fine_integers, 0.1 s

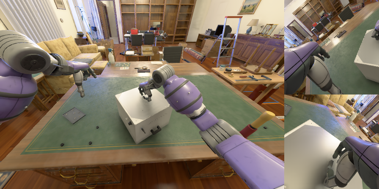R 603 -42 194, 1 1 -100, 87 50 1, 20, tips 16 22 106, 17 72 108, 7 43 74, -10 40 66. L 544 214 335, 21 0 -98, -96 17 -20, 72, tips 16 12 123, 15 -106 124, 6 -43 74, -10 -40 66. Base. Head -3 39. Camera 172 -4 565, 78 -4 -62, -5 -100 0
60282,-4151,19407,15673,27143,195,2005,1649,2249,10605,1701,7187,10762,651,4322,7373,-993,4012,6574,54378,21436,33528,-19136,22795,-1974,7152,1558,1212,12278,1510,-10555,12363,589,-4324,7415,-984,-4027,6597,0,0,0,-512,6743

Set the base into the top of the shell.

60287,-4050,20307,15668,27145,203,2031,1640,2245,10596,1703,7194,10758,653,4324,7385,-991,4012,6585,54375,21437,33534,-19137,22794,-1976,7205,1549,1222,12274,1498,-10567,12413,588,-4373,7432,-986,-4027,6587,5,-13,0,-514,6743
